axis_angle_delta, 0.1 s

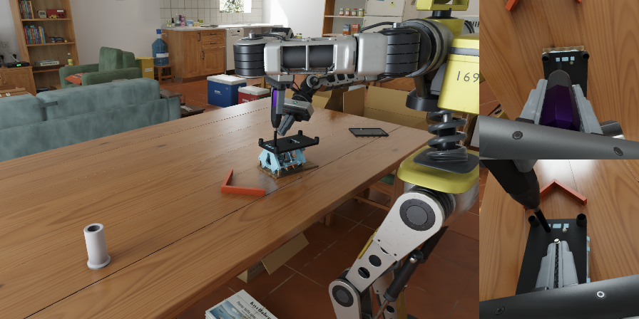R 443 64 128, -2 77 -64, 100 1 -2, 2. L 425 121 221, 1 1 -100, 86 -51 0, 32. Base. Camera -271 1029 520, 63 -67 -38, -73 -69 1

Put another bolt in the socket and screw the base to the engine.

right position: 0.0 1.2 -1.1; rotation: 0.40 -0.73 0.56 0.8; gripper: 0.0
left position: 0.0 0.0 -0.4; rotation: -0.86 -0.51 0.05 0.3; gripper: 2.2
base: 0.0 0.0 0.0
